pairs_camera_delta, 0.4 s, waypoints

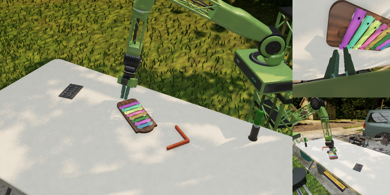R -135 12 1793, -23 95 20, 85 29 -43, 15. Base. Camera 1123, 1 -81 -59

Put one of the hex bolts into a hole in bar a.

position x=-22 y=-10 z=+6 rotation rx=+6.0 ry=-22.9 rz=-9.0
